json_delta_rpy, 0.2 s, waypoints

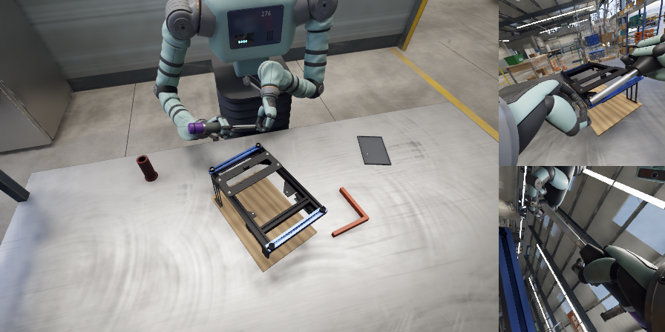R 443 -164 213, 94 34 -4, -14 48 87, 0, tips 31 55 85, 16 29 61, 5 27 61. L 376 -54 158, 29 -50 -82, -95 -25 -18, 0, tips 15 -34 90, 17 -43 91, 6 -37 56. Base. Camera 996 -194 744, -63 10 -77, 20 98 -4

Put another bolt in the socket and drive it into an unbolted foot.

{"right": {"position": {"x": 5.3, "y": -3.8, "z": -12.7}, "rotation": {"roll": -1.2, "pitch": 5.0, "yaw": -1.7}, "thumb": {"thumb_x": -1.2, "thumb_y": 3.1, "thumb_z": -1.1}, "index": {"index_x": 2.0, "index_y": 9.2, "index_z": -15.8}, "middle": {"middle_x": -1.0, "middle_y": 12.0, "middle_z": -15.0}}, "left": {"position": {"x": 0.2, "y": 0.6, "z": 0.0}, "rotation": {"roll": 0.2, "pitch": -0.1, "yaw": -0.5}, "grip": 0.01, "thumb": {"thumb_x": 0.0, "thumb_y": -1.3, "thumb_z": -0.6}, "index": {"index_x": 0.3, "index_y": 2.3, "index_z": -1.3}, "middle": {"middle_x": 0.0, "middle_y": 0.0, "middle_z": 0.1}}, "base": {"forward": 0.1, "left": 0.2, "turn_left": 0.0}}
